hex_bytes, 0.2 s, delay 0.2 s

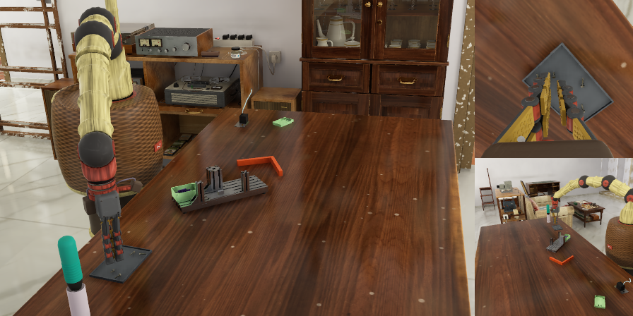R -340 753 1201, 0 100 0, -48 0 88, 10. Base. Camera 809, -2 39 92, 100 4 0

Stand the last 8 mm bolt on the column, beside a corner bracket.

80C800868800800800EC9800800800
